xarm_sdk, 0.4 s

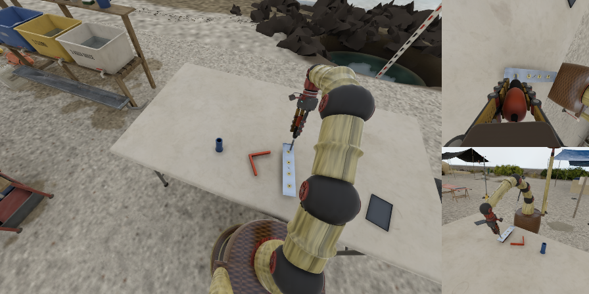R 648 -110 165, -47 2 -88, -87 -19 46, 31. Base. Camera 49 201 869, 52 8 -85, 16 -99 0
arm.set_servo_cartesian([647.6, -110.1, 165.2, 152.6, 6.2, -80.8])
arm.set_gripper_position(198)
base.move(0.0, 0.0, 0.0)

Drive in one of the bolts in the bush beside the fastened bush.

arm.set_servo_cartesian([634.2, -111.0, 176.6, 156.2, 6.4, -78.0])
arm.set_gripper_position(96)
